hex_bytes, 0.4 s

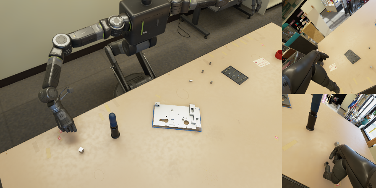R -359 1028 629, 11 99 8, 55 0 -84, 12, tips 18 28 107, 18 66 108, 6 44 74, -10 40 66, -21 39 60. L 620 688 1243, 0 100 0, -54 0 84, 96, tips 15 12 123, 21 -106 124, 4 -106 125, -13 -107 122, -28 -104 102. Base. Camera 1057, 0 77 64, 100 0 0

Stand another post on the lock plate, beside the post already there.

7DA8028997F67FB810E138008008008008008008008008008008008008008008008027FC801800800800000800800800800800800800800800800800800800800800800800800
